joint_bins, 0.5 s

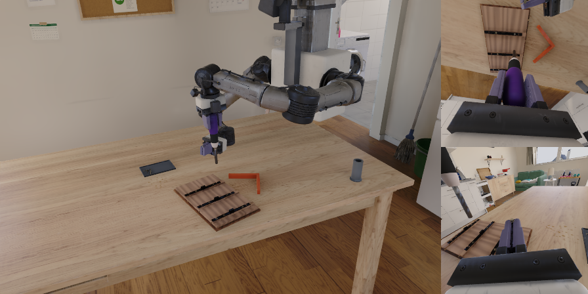R joints 37 40 -71 121 -41 -53 83, 514 -93 138, 94 33 2, 33 -94 6, 2. L joints 95 17 -81 84 96 -102 -31, 546 32 305, -4 0 -100, -99 16 4, 34. Torso joints 434. Base. Camera 1193 999 763, -52 -74 -43, -81 59 -4

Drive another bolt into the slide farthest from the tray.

128 127 130 129 134 127 132 1 154 90 122 91 143 128 164 4 127 128 128 128
